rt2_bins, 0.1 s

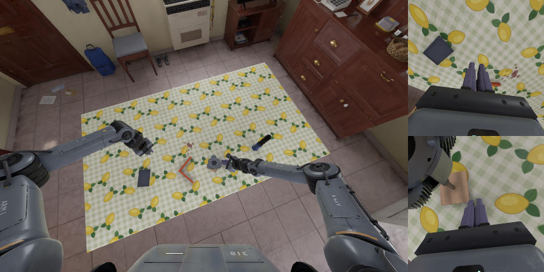R 390 -136 19, 24 51 -82, 90 -43 0, 6. L 429 331 173, -1 0 -100, 71 -70 0, 9. Base. Head 0 69. Camera 216 0 984, 36 0 -93, 0 -100 0

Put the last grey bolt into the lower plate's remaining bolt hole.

0 126 126 131 128 128 128 255 128 128 128 128 128 128 229 128 128 128 128 128
